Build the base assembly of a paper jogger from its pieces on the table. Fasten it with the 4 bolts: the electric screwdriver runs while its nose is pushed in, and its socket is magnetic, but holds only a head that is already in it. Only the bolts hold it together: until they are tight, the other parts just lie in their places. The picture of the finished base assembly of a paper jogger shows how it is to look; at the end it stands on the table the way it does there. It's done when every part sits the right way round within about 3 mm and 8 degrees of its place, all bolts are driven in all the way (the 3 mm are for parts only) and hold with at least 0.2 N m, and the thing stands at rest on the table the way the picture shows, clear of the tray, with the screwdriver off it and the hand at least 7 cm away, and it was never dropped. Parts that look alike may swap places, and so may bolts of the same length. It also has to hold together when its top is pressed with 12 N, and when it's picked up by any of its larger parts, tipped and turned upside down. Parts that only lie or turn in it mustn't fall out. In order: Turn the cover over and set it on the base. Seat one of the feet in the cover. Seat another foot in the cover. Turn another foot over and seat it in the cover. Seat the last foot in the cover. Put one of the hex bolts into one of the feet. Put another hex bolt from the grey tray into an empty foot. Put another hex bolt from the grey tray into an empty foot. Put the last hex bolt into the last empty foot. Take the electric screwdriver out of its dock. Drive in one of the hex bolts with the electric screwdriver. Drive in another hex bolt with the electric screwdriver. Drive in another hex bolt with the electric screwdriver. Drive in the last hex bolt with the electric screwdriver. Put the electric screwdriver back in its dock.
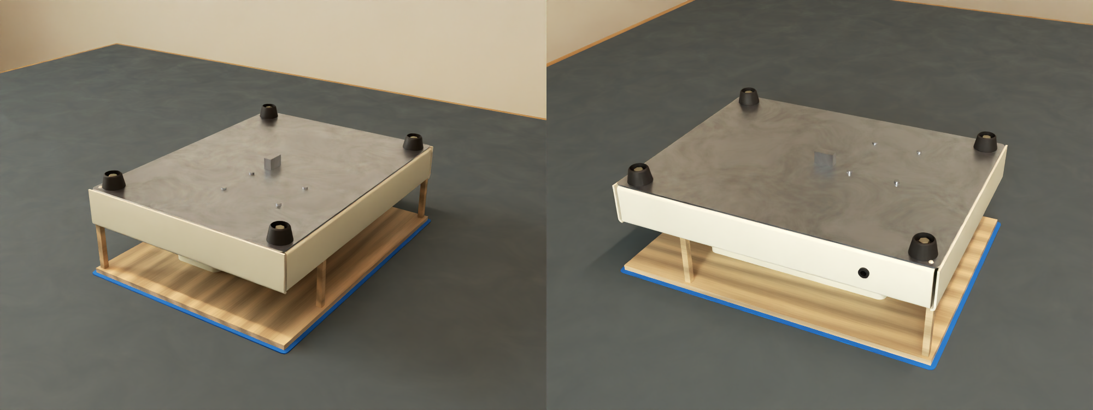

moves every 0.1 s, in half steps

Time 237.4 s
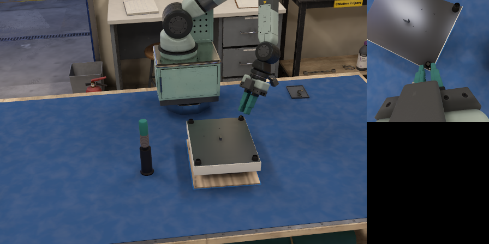C532 R547729635464587466433501574017e563613704

R531498526512450490500
R536506530515444490500
R537510531516440491500
R536510532518440493500
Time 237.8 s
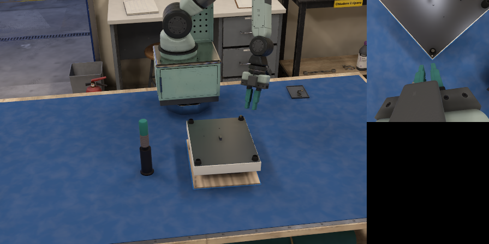C532 R554730642485592465409501541017e556604700

R534510534519442494500
R534510537519440497500
R533508535517442498500
R531510536518442500500
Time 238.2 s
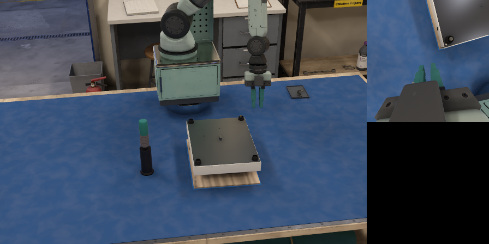C532 R562732649501597474400500497017e549599690

R531510536520440501500
R530510538520440504500
R530508538518442508500
R528508539516442510503
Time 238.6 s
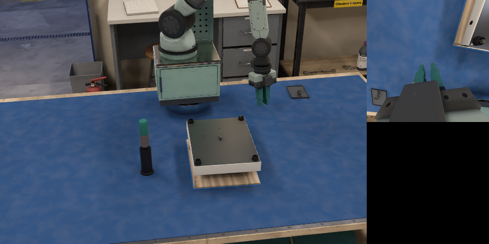C532 R569734658506599490412500453017e544598677

R527508537516442510500
R527508537516440513500
R527508537513440515500
R524508537510442515500
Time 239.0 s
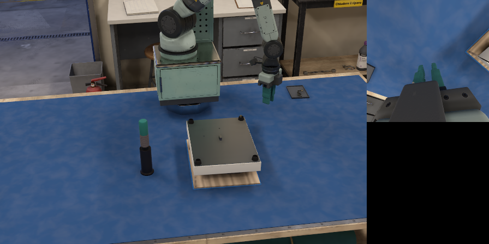C532 R575736666498600502441500419020e543602668

R524508537509442516500e517530477
R523508536507442518500
R524508534504442517500
R525508539504440517500
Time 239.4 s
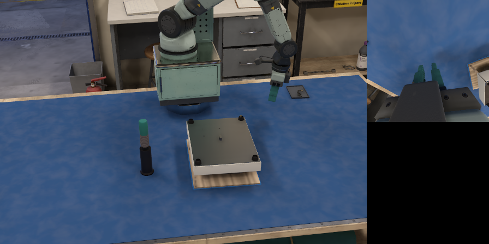C532 R580737674484599503483500401020e549609665

R524508537502442517500
R527508537497442518500
R528506536494442518500
R528508536494440518506
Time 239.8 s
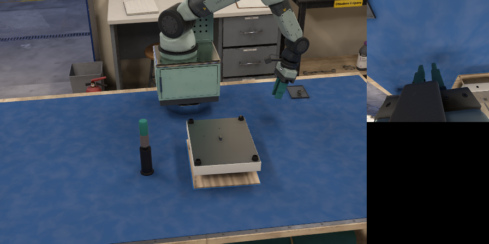C532 R586739682471595492527500404020e558617672

R528508536493440517500
R528506536490442516500
R530506538489442515500
R533508538486442512500
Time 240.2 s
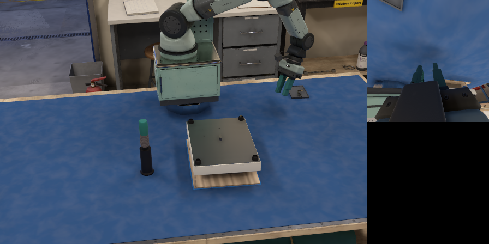C532 R592740690467590472566501425026e566624683

R532506541485440510500
R532506541485442510500
R535506544484440509500
R535506547481440506500
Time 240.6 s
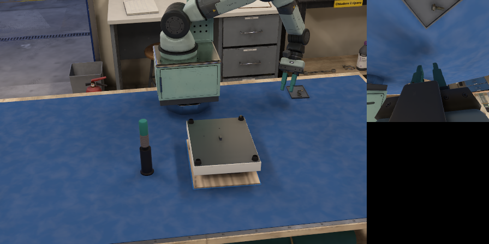C532 R599742699479583449593501463026e571629699

R536506548481442503500
R536506551483442502500
R539504554482440500500
R539504554482440497500e497514564
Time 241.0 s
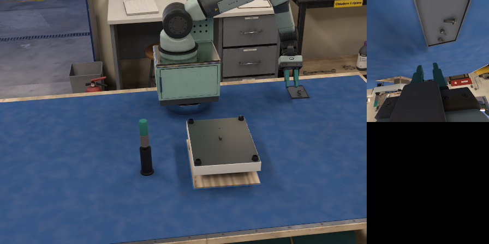C532 R607743710504575434600500507026e572633716

R538504557483442496500
R534506555485448495500
R526516546488458495500
R517526535490468495500
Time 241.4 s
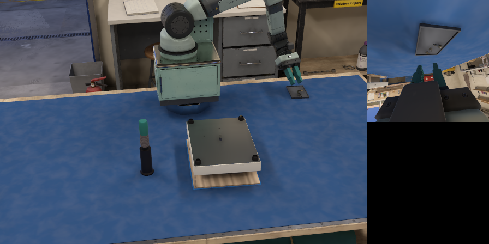C532 R615745722533566433590501544026e571636728

R511526519495482497500
R504522507
R500512500
R500504500502500499500
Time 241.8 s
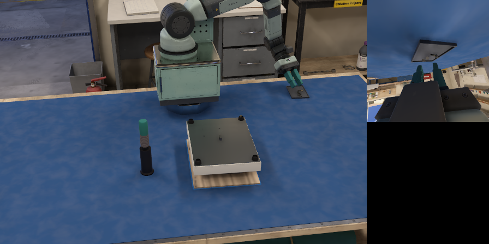C532 R616750724539564434586501551026e571640731

hold
hold
hold
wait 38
R502502499500500500496
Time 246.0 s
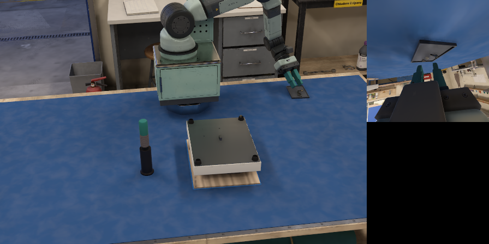C532 R616750724539564434586500551026e571640731

R502506496500498500500
R505512493500498500496
R506514492500498500500
R508514491501496502496
